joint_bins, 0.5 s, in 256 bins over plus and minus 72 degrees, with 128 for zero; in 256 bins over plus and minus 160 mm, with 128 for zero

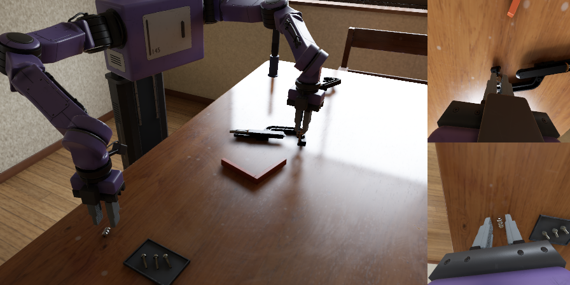R joints 108 67 55 74 -52 -89 84, 528 -518 37, 0 0 -100, 82 57 0, 30. L joints 96 13 71 56 -46 -95 -7, 627 94 60, -1 0 -100, -97 -24 1, 13. Torso joints 649. Camera 1121 -758 600, -61 59 -53, 70 71 -1

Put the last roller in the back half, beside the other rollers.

124 129 133 128 126 127 129 80 124 129 135 128 123 125 130 0 130
